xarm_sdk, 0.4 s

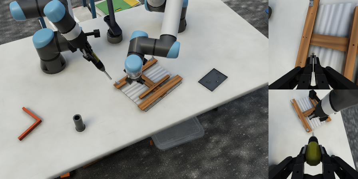R 379 -247 271, 15 37 -92, 98 -20 8, 32. L 419 -56 67, -42 21 -88, 83 49 -28, 2. Camera 1210 -422 1073, -56 26 -78, 43 90 -1
right.set_servo_cartesian([378.8, -247.0, 270.5, 175.2, -23.1, 80.4])
right.set_gripper_position(318)
left.set_servo_cartesian([418.7, -55.8, 67.2, -162.5, -22.5, 113.6])
left.set_gripper_position(19)

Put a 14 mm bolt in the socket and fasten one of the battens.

right.set_servo_cartesian([378.9, -247.0, 271.4, 175.4, -23.4, 80.4])
right.set_gripper_position(221)
left.set_servo_cartesian([424.0, -59.5, 74.4, -160.7, -37.5, 136.8])
left.set_gripper_position(1)
